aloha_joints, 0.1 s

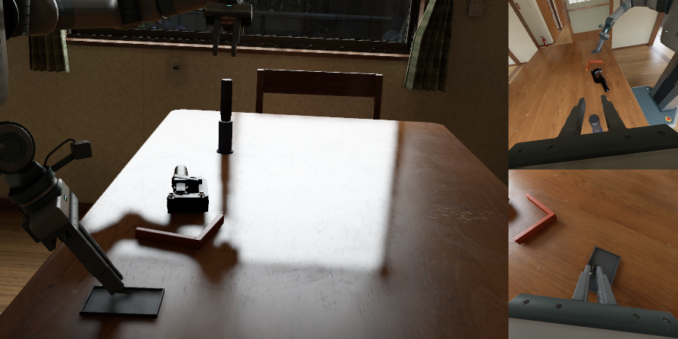R joints 79 88 -101 127 58 -43 32, 512 -441 30, 52 17 -84, 32 -95 0, 15. L joints 83 66 -68 80 -44 88 -71, 602 367 286, 0 -80 -59, -100 0 0, 38. Torso joints 616. Base. Camera 748 -1251 490, -3 95 -31, 100 5 4
[1.446, 1.145, -1.181, 1.395, -0.764, 1.543, -1.231, 0.30, 1.376, 1.542, -1.764, 2.208, 1.015, -0.747, 0.555, 0.11, 0.616, 0.000, 0.000, 0.000]

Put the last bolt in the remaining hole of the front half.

[1.446, 1.146, -1.181, 1.395, -0.764, 1.543, -1.231, 0.30, 1.364, 1.539, -1.771, 2.200, 1.008, -0.731, 0.557, 0.11, 0.616, 0.000, 0.000, 0.000]
